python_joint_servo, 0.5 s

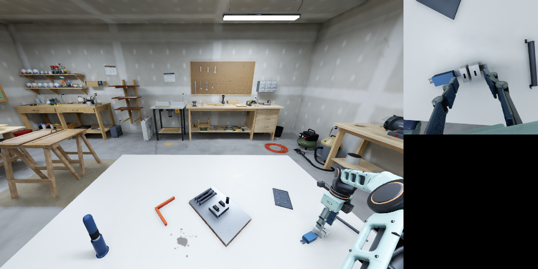R joints 62 58 28 66 -27 63 -53, 460 -465 75, -1 -1 -100, 34 -94 0, 62. Torso joints 305. Base. Camera 13 135 719, 93 0 -37, 0 -100 0
arm.servo_j([1.075, 1.005, 0.488, 1.143, -0.469, 1.099, -0.921])
arm.gripper.move(0.062)
torso.move(0.305)
base.move(0.000, 0.000, 0.000)

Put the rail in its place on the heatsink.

arm.servo_j([1.064, 1.050, 0.469, 1.143, -0.477, 1.052, -0.909])
